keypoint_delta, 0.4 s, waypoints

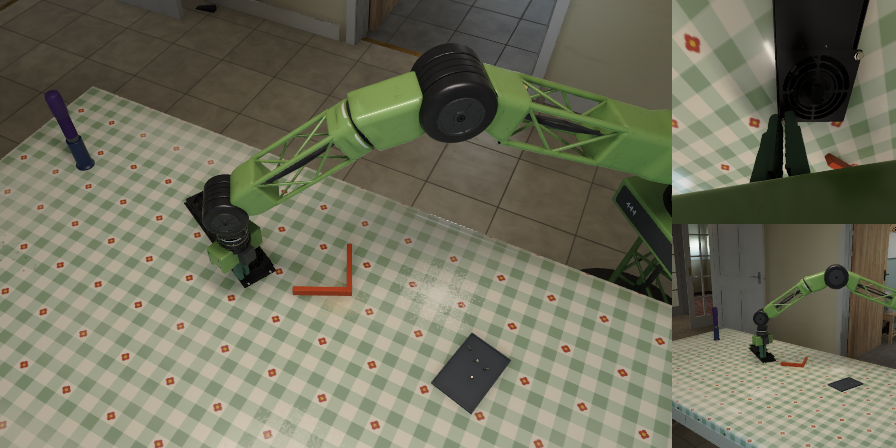R -208 1060 702, 0 100 0, 65 0 76, 6. Base. Camera 1084, 0 78 63, 100 0 0

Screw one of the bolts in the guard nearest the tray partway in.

R500503500497500516503500485 B500500500
